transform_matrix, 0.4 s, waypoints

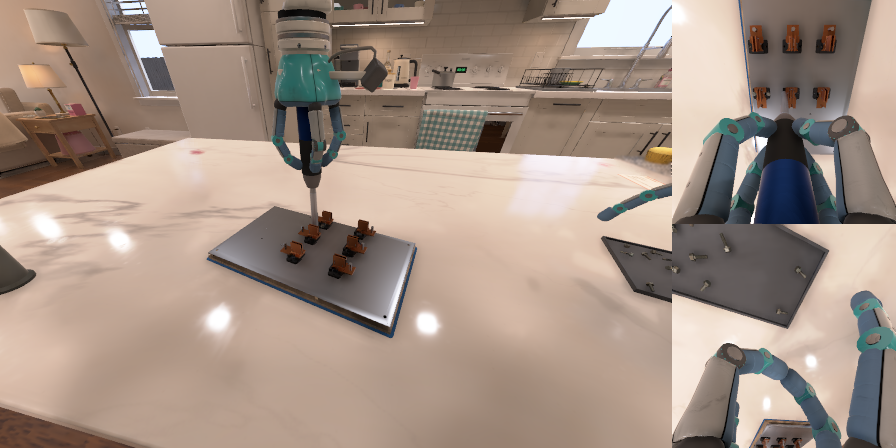R 423 -418 80, -5 23 -97, -65 73 20, 0, tips 0 -5 110, 75 0 122, 0 6 110, -75 0 122. L 490 71 155, 0 0 -100, -91 -41 0, 23, tips 0 19 122, 18 0 121, 0 -18 121, -19 0 121. Base. Camera 165 7 263, 83 7 -56, 8 -100 0
right matrix: -0.756 -0.652 -0.046 0.423 -0.644 0.730 0.230 -0.418 -0.116 0.204 -0.972 0.080; gripper: 0.000; thumb: 0.000 -0.005 0.110; index: 0.075 0.000 0.122; middle: 0.000 0.006 0.110; ring: -0.075 0.000 0.122
left matrix: 0.408 -0.913 0.003 0.490 -0.913 -0.408 -0.001 0.071 0.002 -0.002 -1.000 0.155; gripper: 0.023; thumb: 0.000 0.019 0.122; index: 0.018 0.000 0.121; middle: 0.000 -0.018 0.121; ring: -0.019 0.000 0.121
base: 0.000 0.000 0.000

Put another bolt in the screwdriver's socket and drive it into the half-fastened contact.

right matrix: -0.577 -0.814 -0.072 0.416 -0.751 0.493 0.439 -0.364 -0.322 0.307 -0.896 0.087; thumb: 0.000 -0.003 0.108; index: 0.076 0.000 0.121; middle: 0.000 -0.001 0.105; ring: -0.076 0.000 0.122
left matrix: 0.407 -0.913 0.000 0.490 -0.913 -0.407 -0.002 0.072 0.002 0.001 -1.000 0.151; gripper: 0.008; thumb: 0.000 -0.009 0.103; index: -0.020 -0.003 0.090; middle: 0.000 0.022 0.084; ring: 0.020 -0.003 0.089
